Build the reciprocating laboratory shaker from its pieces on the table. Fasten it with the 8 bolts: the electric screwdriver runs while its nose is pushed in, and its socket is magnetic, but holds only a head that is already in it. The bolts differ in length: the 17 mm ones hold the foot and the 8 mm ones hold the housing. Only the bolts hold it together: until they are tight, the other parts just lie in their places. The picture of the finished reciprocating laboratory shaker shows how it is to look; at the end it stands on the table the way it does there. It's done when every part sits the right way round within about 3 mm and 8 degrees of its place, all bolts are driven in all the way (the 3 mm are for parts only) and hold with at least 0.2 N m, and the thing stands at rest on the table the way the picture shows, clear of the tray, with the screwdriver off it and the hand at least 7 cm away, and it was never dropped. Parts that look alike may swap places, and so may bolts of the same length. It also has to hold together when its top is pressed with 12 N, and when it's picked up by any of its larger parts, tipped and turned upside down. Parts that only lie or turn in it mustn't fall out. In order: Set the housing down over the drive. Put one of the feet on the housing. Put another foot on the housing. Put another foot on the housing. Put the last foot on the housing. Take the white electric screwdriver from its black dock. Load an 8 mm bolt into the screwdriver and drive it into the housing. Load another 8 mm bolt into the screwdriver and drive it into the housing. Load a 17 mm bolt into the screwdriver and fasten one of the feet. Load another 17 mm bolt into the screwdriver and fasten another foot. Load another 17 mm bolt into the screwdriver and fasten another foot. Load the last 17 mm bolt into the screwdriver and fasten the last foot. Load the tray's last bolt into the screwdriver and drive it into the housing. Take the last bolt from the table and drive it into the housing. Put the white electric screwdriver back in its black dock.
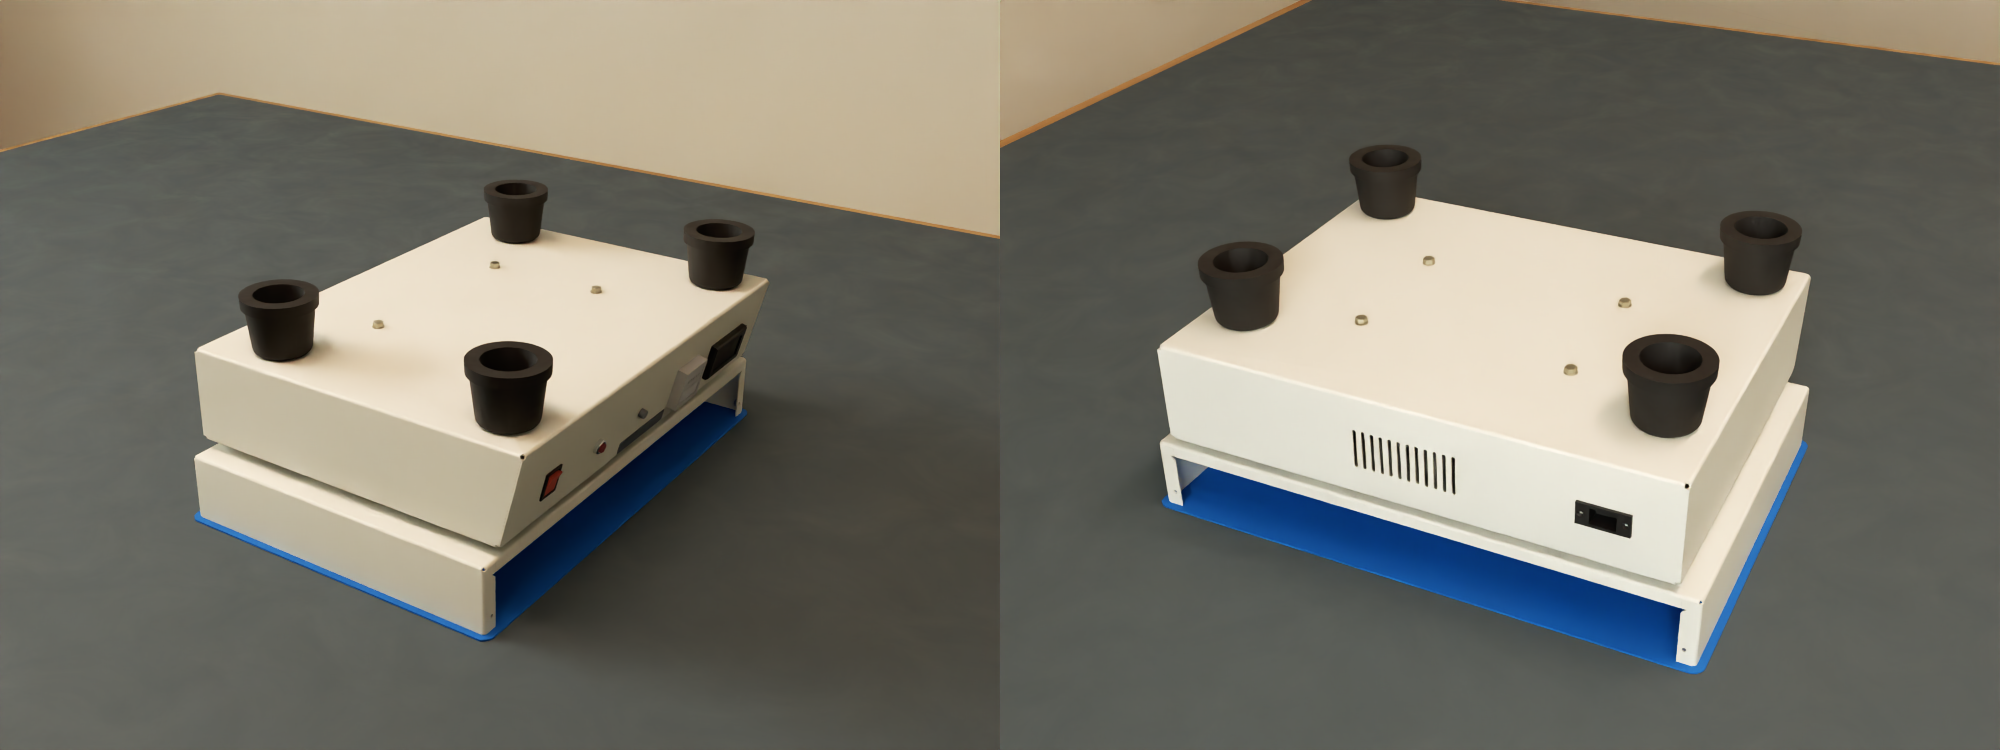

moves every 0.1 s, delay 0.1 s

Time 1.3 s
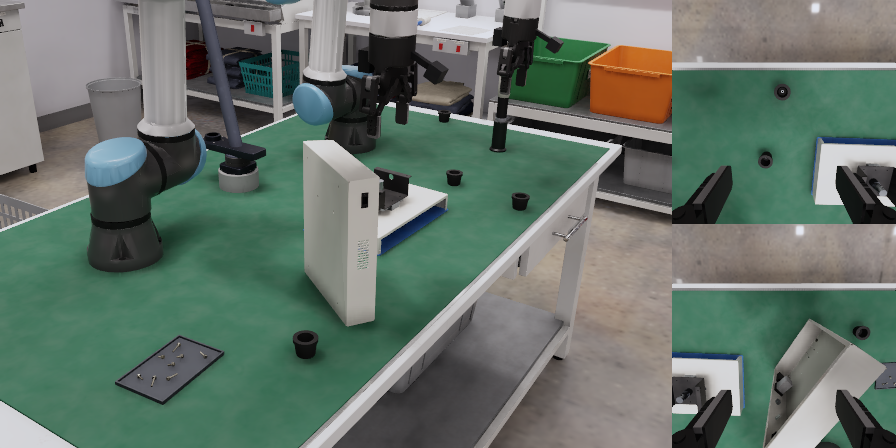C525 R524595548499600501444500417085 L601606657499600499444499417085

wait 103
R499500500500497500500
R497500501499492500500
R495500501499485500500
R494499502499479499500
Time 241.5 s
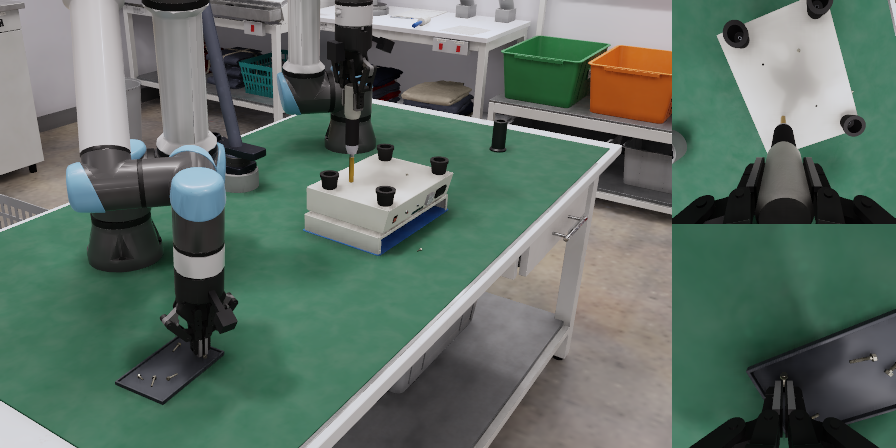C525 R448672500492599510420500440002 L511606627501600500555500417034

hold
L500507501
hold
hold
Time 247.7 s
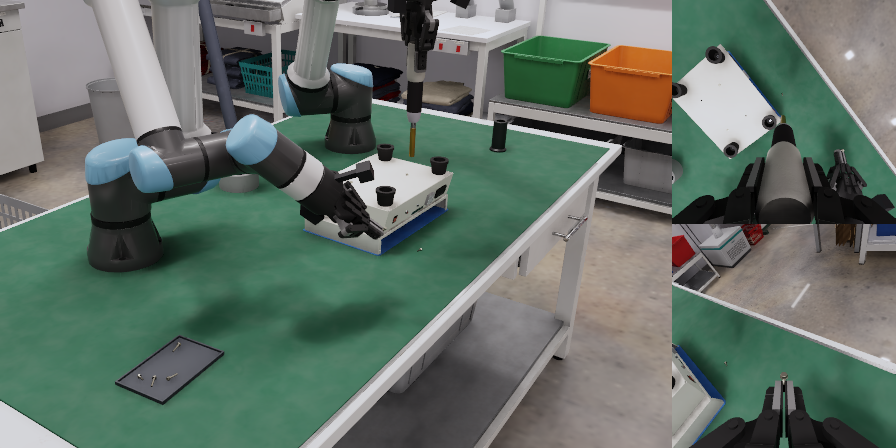C525 R520640547573564524504531405002 L539576591501600500528500404034

R508485547493493481500
R508484548493493481500
R508484548493494482500
R509486546493495483500
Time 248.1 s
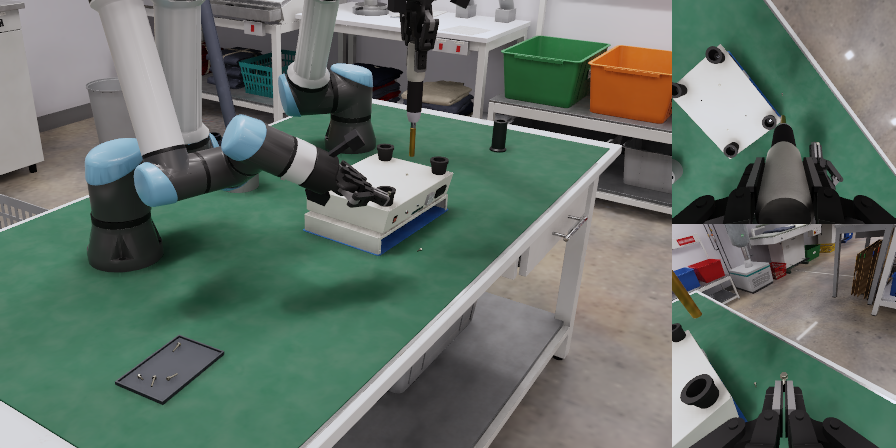C525 R524633568585546525520517403002 L539576591501600500528500404034

R511489540494496484500
R513493531496497487500
R514497522498498491500
R512501513499499495500
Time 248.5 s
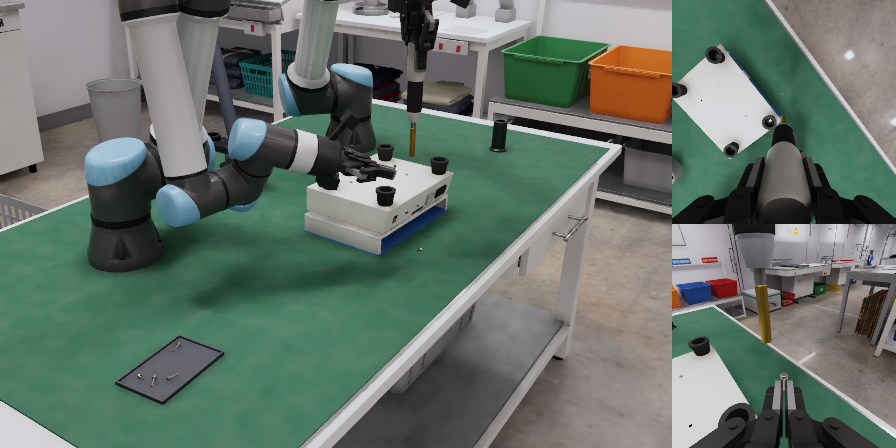C525 R529628585592530526526502404002 L539576591501600500528500404034

R509502506
R505502502
R502501500
hold
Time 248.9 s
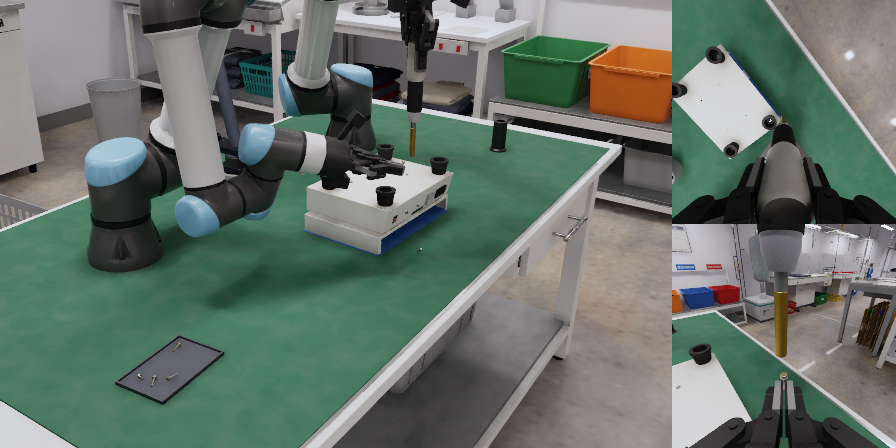C525 R533628588593526526527500404002 L539576591501600500528500404034

hold
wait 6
L498499499
L495500497
L492501496
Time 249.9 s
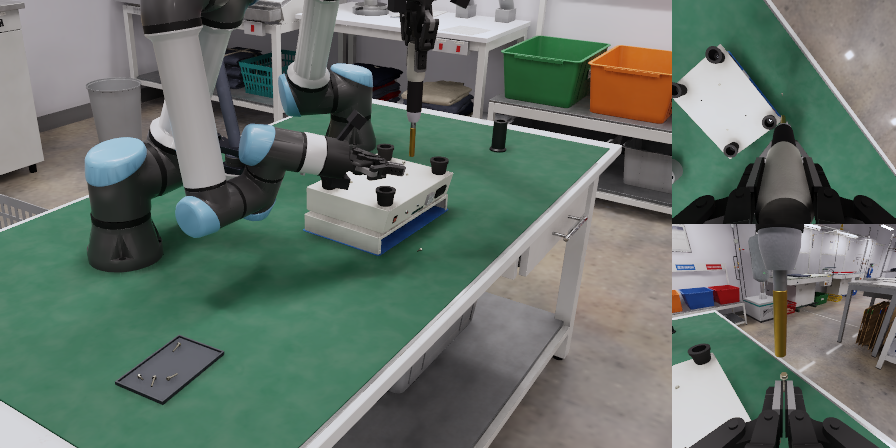C525 R533628588593526526527500404002 L539576590501600500528500404034

L491502497
L493502498
L497503499
L499503499
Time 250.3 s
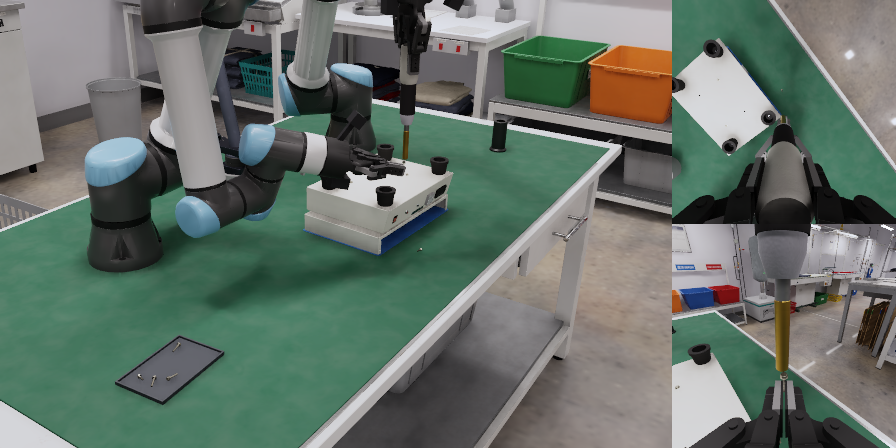C525 R533628588593526526527500404002 L536577589501600500528500404034

hold
hold
L500499500
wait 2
R500499500
L500500500500502500500
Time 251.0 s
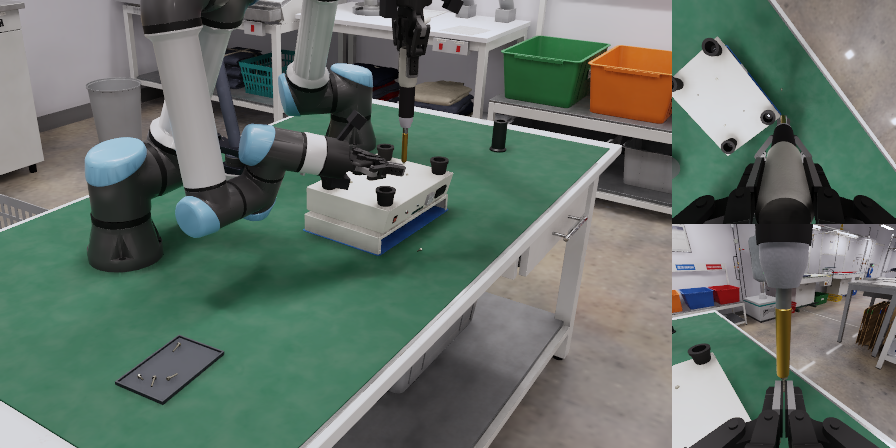C525 R533628588593526526527500404002 L535578589501600500528500404034

L501501499500505500500
L501502499500508500500
L501503500500509500500
L500502502500510500500
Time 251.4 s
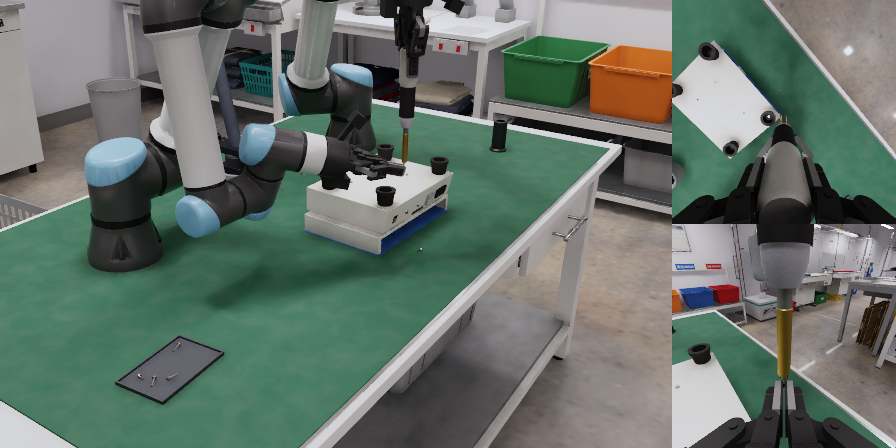C525 R533628588593526526527500404002 L536579589501600500521500402034

L499501502500510500500
L498501501500510500500
R500499500 L497502500501510500500
L498502499501509500500
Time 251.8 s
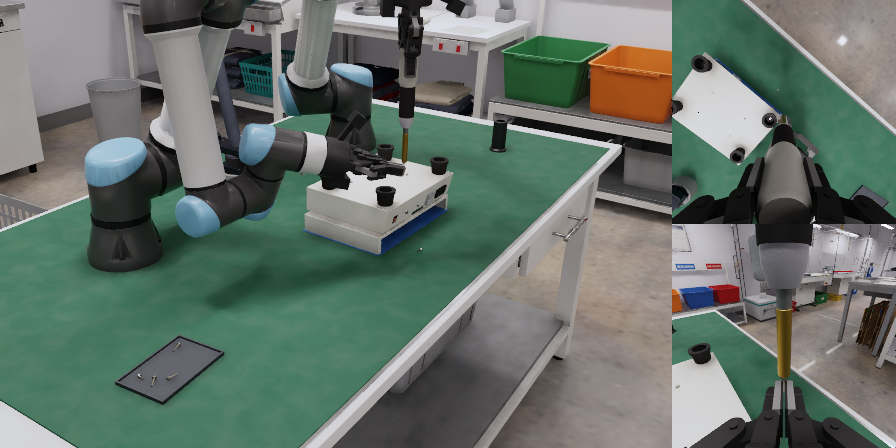C525 R533628588593526526527500404002 L535579589501600499506499400034

L499501498501509501500
L500501498500510501500
L501501498500510501500
L503501499500510501500
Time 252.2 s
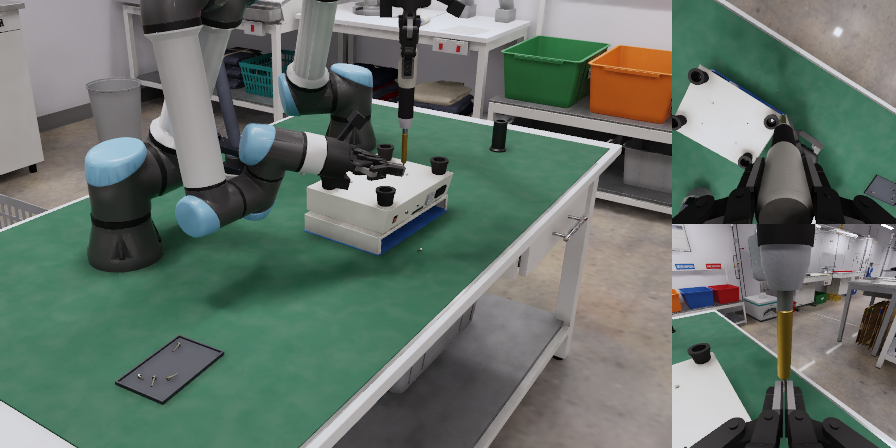C525 R533628588593526526527500404001 L535579589501600500491500400034

L504501500499509501500
L502501502499509500500
L500500503500510499500
L499500503500510499500
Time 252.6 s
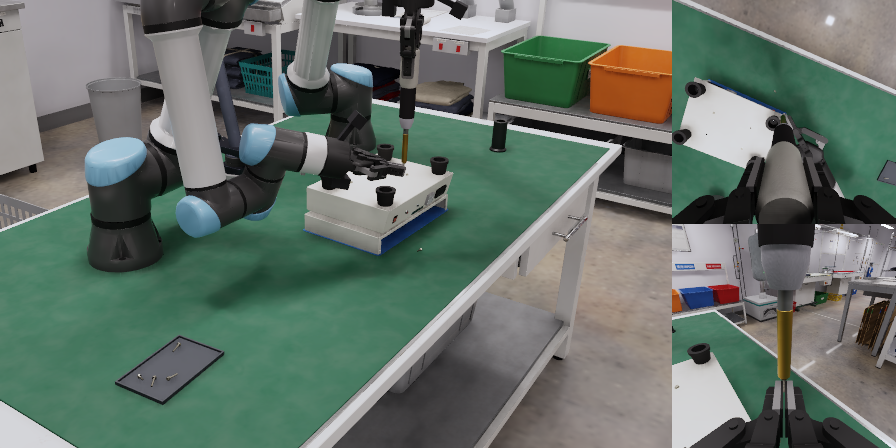C525 R533628588593526526527500404002 L536579589499600500477500403034

L497500502500510499500
hold
L499501499501499500500
L501501498501488501500
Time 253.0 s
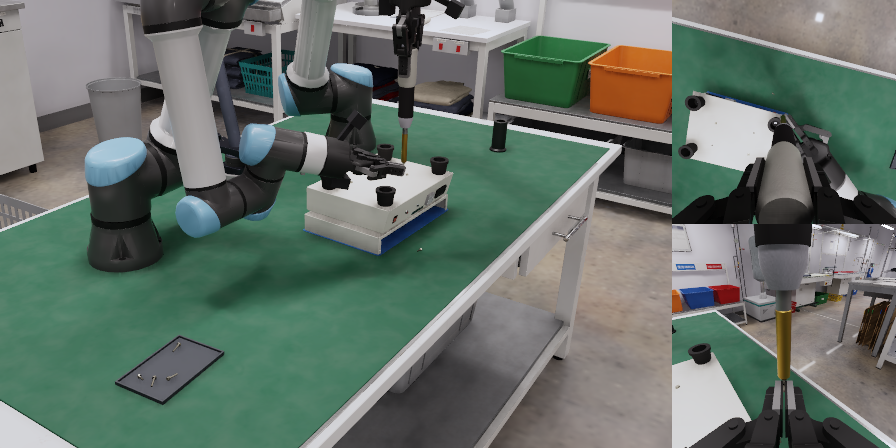C525 R533628588593526527527500404002 L535579589501600499465499406034

L501500498501471500500
L500500499500459500500
L500500500499455500500
L500500500499455499500
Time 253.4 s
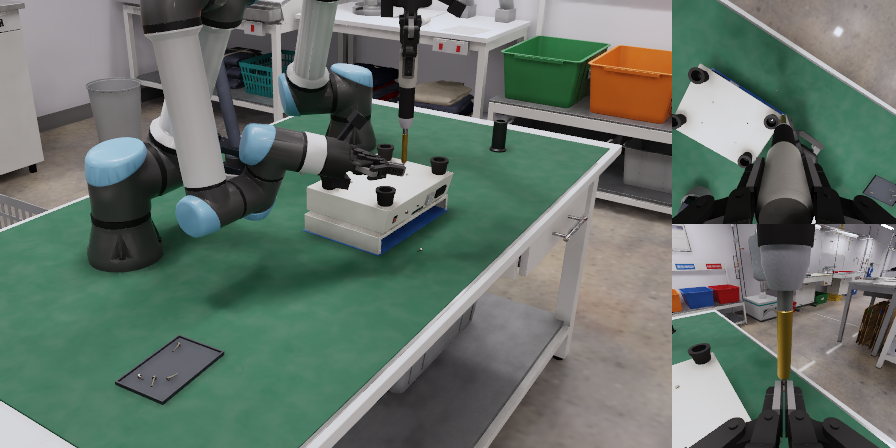C525 R533628588593526526527500404002 L535579589500600500503500400034

L500500500499454499500
L500500500499457499500
L500501500500476500500
L500502500500497500500
